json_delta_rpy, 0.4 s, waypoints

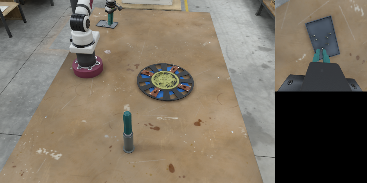R 32 527 789, -12 10 -99, 54 84 2, 10. Camera 385 -996 1563, -7 72 -69, 100 10 0

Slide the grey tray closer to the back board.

{"arm": {"position": {"x": 10.1, "y": -24.6, "z": 8.3}, "rotation": {"roll": -5.6, "pitch": -6.9, "yaw": 20.9}}}
